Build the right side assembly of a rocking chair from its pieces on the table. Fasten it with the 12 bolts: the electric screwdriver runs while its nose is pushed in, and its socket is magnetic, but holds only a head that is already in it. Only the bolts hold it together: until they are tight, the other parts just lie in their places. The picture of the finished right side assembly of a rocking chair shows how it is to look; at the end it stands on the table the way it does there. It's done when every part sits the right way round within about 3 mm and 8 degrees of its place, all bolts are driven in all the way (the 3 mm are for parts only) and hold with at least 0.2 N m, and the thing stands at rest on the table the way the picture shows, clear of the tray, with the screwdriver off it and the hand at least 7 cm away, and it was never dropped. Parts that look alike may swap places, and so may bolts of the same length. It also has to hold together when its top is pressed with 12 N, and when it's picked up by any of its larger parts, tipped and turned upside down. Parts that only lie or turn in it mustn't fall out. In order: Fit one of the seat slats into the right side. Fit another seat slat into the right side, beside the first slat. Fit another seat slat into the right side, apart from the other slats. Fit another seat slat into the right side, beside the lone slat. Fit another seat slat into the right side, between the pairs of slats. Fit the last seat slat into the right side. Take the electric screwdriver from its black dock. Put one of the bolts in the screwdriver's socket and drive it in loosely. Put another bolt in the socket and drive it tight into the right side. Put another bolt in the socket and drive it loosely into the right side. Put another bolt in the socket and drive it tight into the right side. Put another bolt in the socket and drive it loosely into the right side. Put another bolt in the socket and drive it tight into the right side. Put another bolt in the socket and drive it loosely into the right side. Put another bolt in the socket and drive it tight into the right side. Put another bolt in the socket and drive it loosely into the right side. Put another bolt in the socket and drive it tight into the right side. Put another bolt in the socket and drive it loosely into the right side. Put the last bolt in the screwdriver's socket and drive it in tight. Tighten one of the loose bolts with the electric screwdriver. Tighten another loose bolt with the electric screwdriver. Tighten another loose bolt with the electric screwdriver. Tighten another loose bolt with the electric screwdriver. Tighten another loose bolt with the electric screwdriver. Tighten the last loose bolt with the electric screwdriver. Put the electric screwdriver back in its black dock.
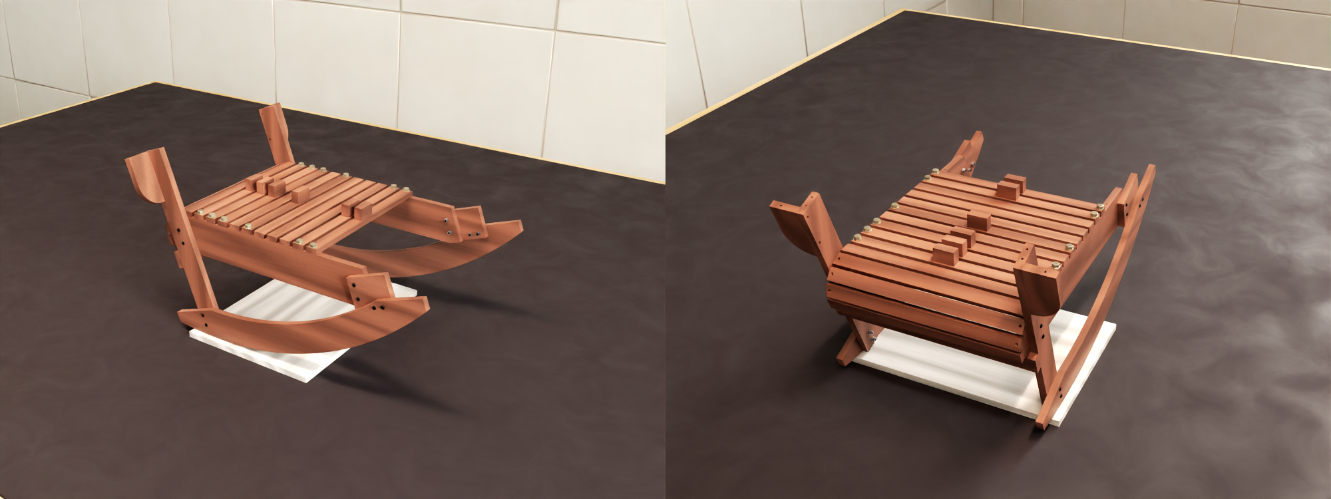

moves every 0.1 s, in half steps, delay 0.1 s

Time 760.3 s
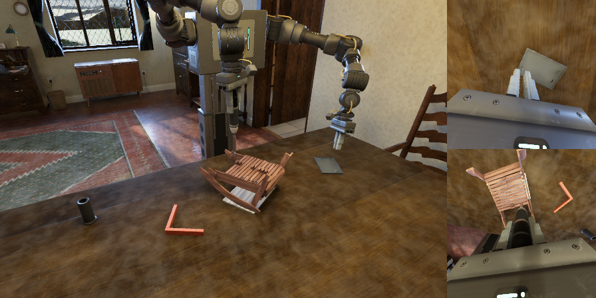C527 R508570451503600500440502420031e452475470 L628634497489598484491515598010e646535560

R490560491 L526578495519518485500e427524421
R495554496 L515570498
R498542499 L506562500504504495500
R501526502 L504546501
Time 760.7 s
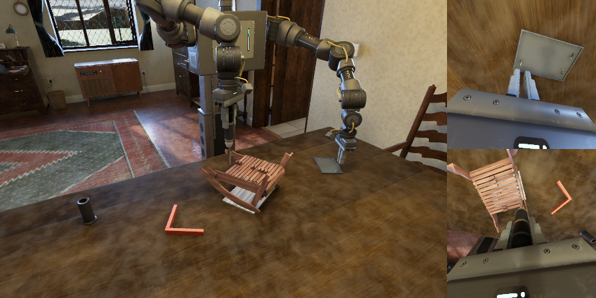C527 R505581448500600500441501420031e452485466 L634649496499600500505500600010e632541544

R503518505498500499500 L500532500
R501510502 L500516500
hold
R500498500
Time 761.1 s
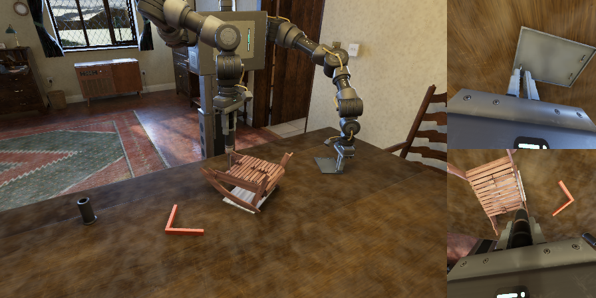C527 R505587448501600500441500420031e453489465 L635658496500600500505500600010e627547542

hold
hold
hold
hold
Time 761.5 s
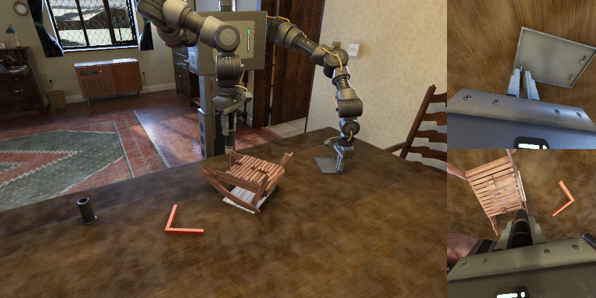C527 R505587448501600500440500420031e453489465 L634658496500600500505500600010e627547542

hold
hold
hold
hold
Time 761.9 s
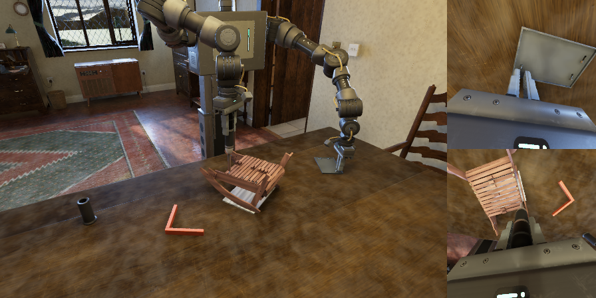C527 R505587448501600500441500420031e453489465 L634658496500600500505500600010e627547542

hold
hold
hold
hold
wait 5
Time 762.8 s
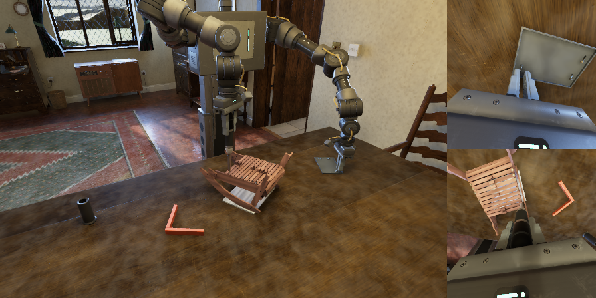C527 R505587448501600500441500420031e453489465 L634658496500600500505500600010e627547542

hold
hold
hold
hold
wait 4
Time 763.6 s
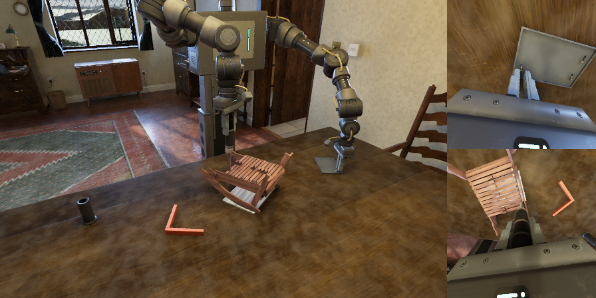C527 R505587448501600500441500420031e453489465 L634658496500600500505500600010e627547542

hold
hold
hold
hold
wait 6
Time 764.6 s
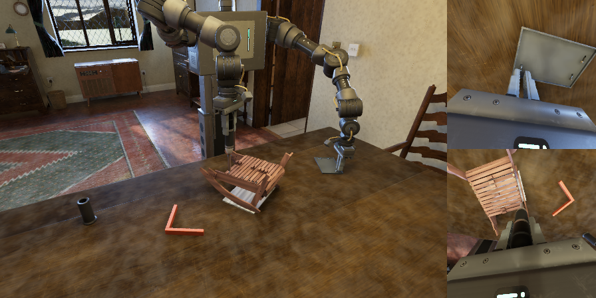C527 R505587448501600500441500420031e453489465 L634658496500600500505500600010e627547542

hold
hold
hold
hold
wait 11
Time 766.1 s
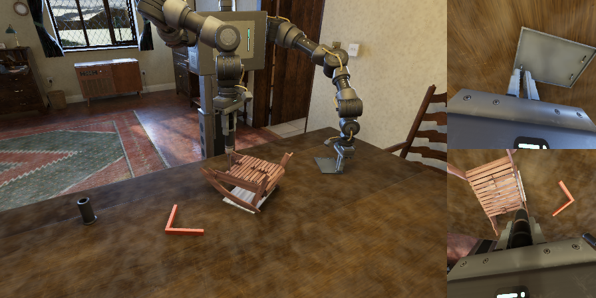C527 R505587448501600500441500420031e453489465 L634658496500600500505500600010e627547542

hold
hold
hold
hold
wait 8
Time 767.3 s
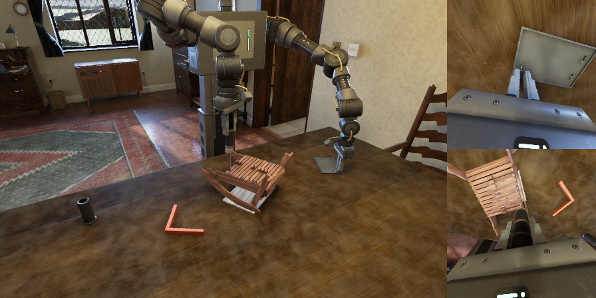C527 R505587448501600500441500420031e453489465 L634658496500600500505500600010e627547542

hold
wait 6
R499498502
hold
R499500502
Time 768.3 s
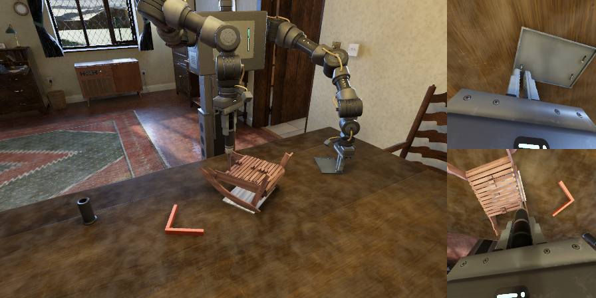C527 R505587448501600500441500420031e453489465 L634658496500600500505500600010e627547542

R499500502
R499500502
R499500502
hold
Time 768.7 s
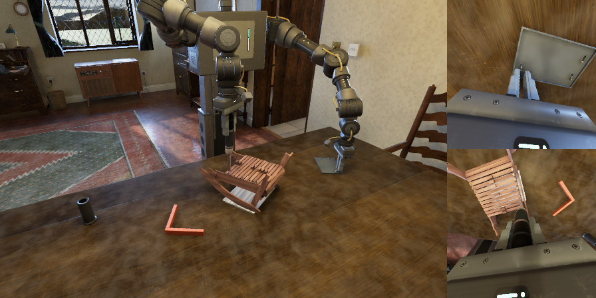C527 R505588448501600500441500420031e453489465 L634658496500600500505500600010e627547542

hold
R499498502
R499500502
hold
hold
